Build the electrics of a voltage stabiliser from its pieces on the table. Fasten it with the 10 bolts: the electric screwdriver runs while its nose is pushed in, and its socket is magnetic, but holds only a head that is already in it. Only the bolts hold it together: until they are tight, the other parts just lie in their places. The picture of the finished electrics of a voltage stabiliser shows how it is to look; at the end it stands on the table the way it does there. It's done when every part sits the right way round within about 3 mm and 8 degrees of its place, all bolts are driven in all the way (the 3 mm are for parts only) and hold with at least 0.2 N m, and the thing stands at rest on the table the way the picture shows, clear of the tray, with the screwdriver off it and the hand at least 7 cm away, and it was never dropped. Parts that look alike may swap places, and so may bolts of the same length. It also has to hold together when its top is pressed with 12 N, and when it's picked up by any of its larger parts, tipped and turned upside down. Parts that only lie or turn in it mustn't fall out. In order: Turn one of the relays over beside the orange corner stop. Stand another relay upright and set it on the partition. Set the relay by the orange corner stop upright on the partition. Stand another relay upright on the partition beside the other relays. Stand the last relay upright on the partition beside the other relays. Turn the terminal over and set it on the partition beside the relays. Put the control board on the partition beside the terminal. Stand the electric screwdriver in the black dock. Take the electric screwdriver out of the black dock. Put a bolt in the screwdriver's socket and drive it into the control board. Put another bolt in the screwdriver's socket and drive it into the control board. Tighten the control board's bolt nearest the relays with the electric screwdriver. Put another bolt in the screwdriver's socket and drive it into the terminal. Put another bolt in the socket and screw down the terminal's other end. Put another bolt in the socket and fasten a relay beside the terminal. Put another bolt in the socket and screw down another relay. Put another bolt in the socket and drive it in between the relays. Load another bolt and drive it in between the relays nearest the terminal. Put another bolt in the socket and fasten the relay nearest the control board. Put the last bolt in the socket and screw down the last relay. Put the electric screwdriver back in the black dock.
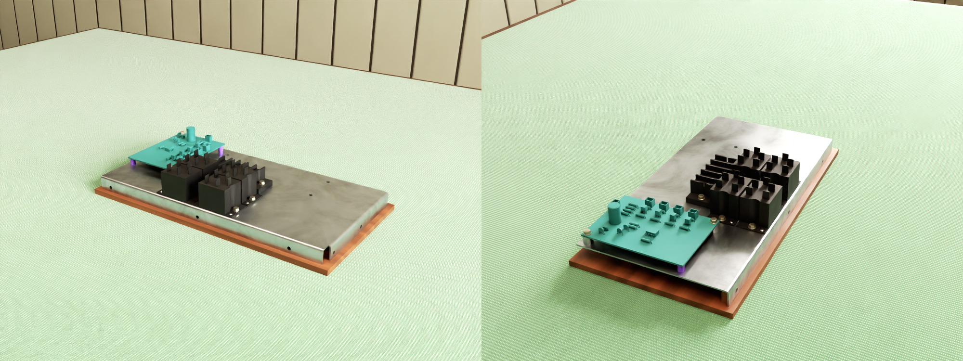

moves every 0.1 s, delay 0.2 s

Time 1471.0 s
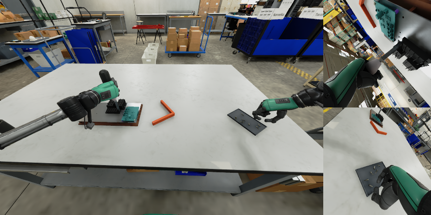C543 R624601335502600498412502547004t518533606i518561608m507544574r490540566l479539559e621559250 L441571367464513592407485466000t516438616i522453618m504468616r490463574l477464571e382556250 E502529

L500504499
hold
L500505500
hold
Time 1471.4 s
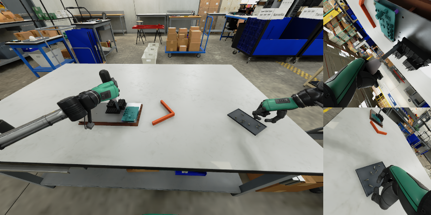C543 R624601335502600498412502547004t518533606i518561608m507544574r490540566l479539559e621559250 L441571367464513592407485466000t516438616i522453618m504468616r490463574l477464571e382556250 E502529

hold
hold
hold
hold
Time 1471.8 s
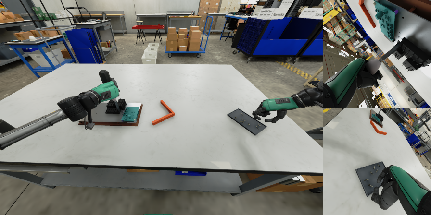C543 R624601335502600498412502547004t518533606i518561608m507544574r490540566l479539559e621559250 L441571367463513592407486465000t516438616i522453618m504468616r490463574l477464571e382556250 E502529

hold
hold
hold
hold
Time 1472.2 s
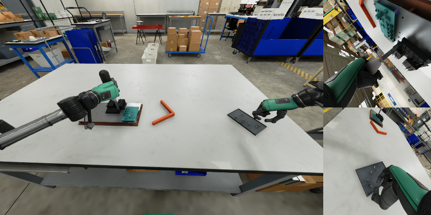C543 R624601335502600498412502547004t518533606i518561608m507544574r490540566l479539559e621559250 L441571367464513592407486465000t516438616i522453618m504468616r490463574l477464571e382556250 E502529

hold
hold
hold
Le509528493
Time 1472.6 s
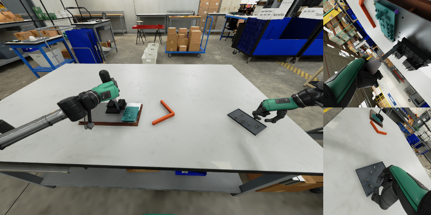C543 R624601335502600498412502547004t518533606i518561608m507544574r490540566l479539559e621559250 L441571367464513592407486465000t516438616i522453618m504468616r490463574l477464571e382556250 E502529

hold
L499506499
hold
hold
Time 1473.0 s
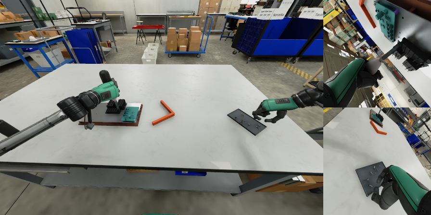C543 R624601335502600498412502547004t518533606i518561608m507544574r490540566l479539559e621559250 L441572367464513592407486466000t516438616i522453618m504468616r490463574l477464571e384562249 E502529

hold
hold
hold
hold
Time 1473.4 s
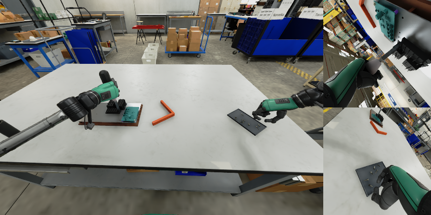C543 R624601335502600498412502547004t518533606i518561608m507544574r490540566l479539559e621559250 L441571367464513592407486466000t516438616i522453618m504468616r490463574l477464571e384562249 E502529

hold
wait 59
R499504499 L500503500
R498509497500499500500 L500500500
R498512496500498500500 L500497499
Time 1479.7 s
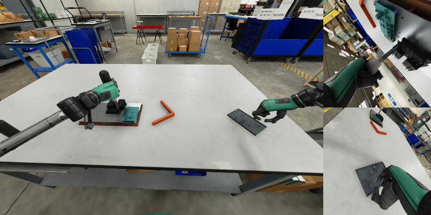C543 R624601335502600498412502547004t518533606i518561608m507544574r490540566l479539559e621559250 L441571367464513592407486466000t516438616i522453618m504468616r490463574l477464571e384562249 E502529

R498512497500498500500 L501494499
R498510499 L501489499
R499507499 L501479499
R500504499 L501472499
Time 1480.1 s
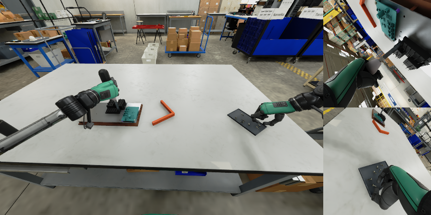C543 R623605334502600498411503546004t518533606i518561608m507544574r490540566l479539559e621560249 L441570367464513592407485465000t516437616i522453618m504468616r490463574l477464571e384562249 E502529

L501471499
R500501500 L500469500499499499500
L499465499499498498500
L503459497499496497500
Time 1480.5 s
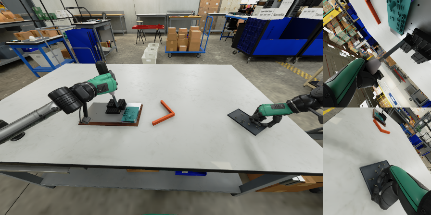C543 R623608334502600498411502545004t518533606i518561608m507544574r490540566l479539559e620561249 L441561367464512592407485465000t516437616i522453618m504468616r490463574l477464571e383558250 E502529

L510454496498495496500
L524460494498494495500
L539474492498493494500e525511537
L550487490498492494500
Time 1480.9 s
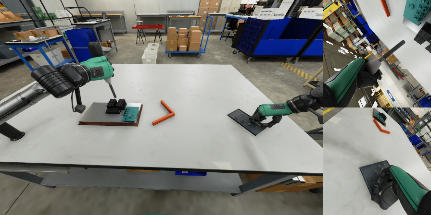C543 R623608334502600498411503545004t518533606i518561608m507544574r490540566l479539559e620561249 L442545366460514590409488461000t516437616i522453618m504468616r490463574l477464571e384555255 E502529

L555493488499491494500
L556497487499491493500
L555499487500491492500
L554500488500492493500
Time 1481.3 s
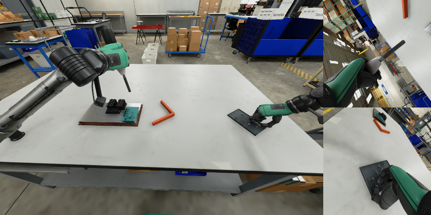C543 R623608334502600498411503545004t518533606i518561608m507544574r490540566l479539559e620561249 L461538362451520585413494451000t516437616i522453618m504468616r490463574l477464571e398561272 E502529

L553500489500492493500
L554500489501492493500
L554500489501492493500
L553499489501492494500
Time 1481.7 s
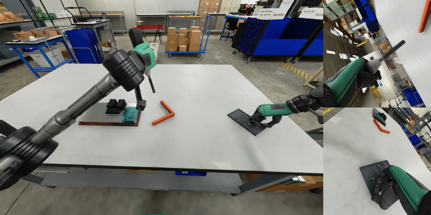C543 R623608334502600498411503545004t518533606i518561608m507544574r490540566l479539559e620561249 L483538357444525579419503441000t516437616i522453618m504468616r490463574l477464571e420565285 E502529

L550497489501493495500
L545498489501495496500
L540499490501496496500e538492504
L532499491501497496500
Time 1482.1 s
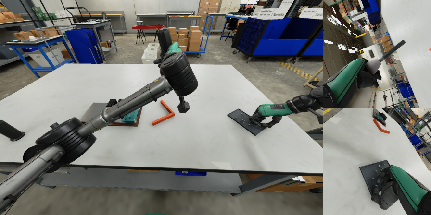C543 R623608334502600498411503545004t518533606i518561608m507544574r490540566l479539559e620561249 L505538352437528572427511432000t516437616i522453618m504468616r490463574l477464571e444564291 E502529

L526498492500497497500e523490502
L516498495
L507499497
L501499499
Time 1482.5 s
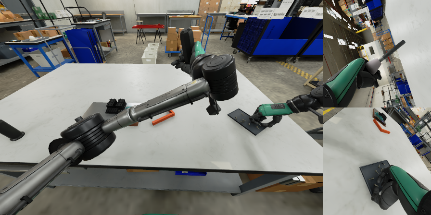C543 R623608333502600498411503545004t518533606i518561608m507544574r490540566l479539559e620561248 L519538348434530569432515428000t516437616i522453618m504468616r490463574l477464571e458560292 E502529

hold
L499499500500500499500
hold
hold
